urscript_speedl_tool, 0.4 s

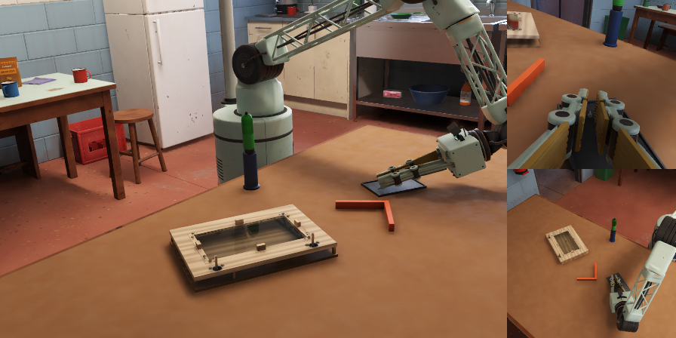R 332 541 1328, -94 34 4, 5 0 100, 11. Base. Camera 574, -2 35 94, 100 5 0

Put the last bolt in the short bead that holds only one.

speedl(in_tool([-0.020, 0.000, 0.008, 0.00, 0.00, 0.00]), a=5)
rq_move(239)
set_base([0.000, 0.000, 0.000])
